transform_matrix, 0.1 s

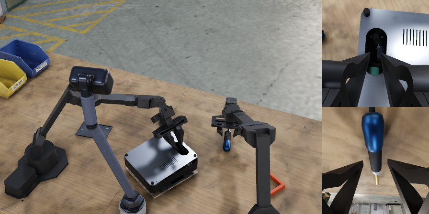R 508 -209 51, 30 7 -95, -26 97 -1, 46. L 299 -57 103, -14 -43 -89, -88 47 -9, 20. Camera -810 -521 1282, 70 34 -63, 42 -91 -2
right matrix: -0.918 -0.259 0.299 0.508 -0.248 0.966 0.074 -0.209 -0.308 -0.006 -0.951 0.051; gripper: 0.046
left matrix: -0.455 -0.879 -0.142 0.299 -0.771 0.469 -0.431 -0.057 0.445 -0.087 -0.891 0.103; gripper: 0.020

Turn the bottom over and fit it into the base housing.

left matrix: -0.440 -0.883 -0.165 0.300 -0.780 0.467 -0.417 -0.056 0.446 -0.055 -0.894 0.095; gripper: 0.025
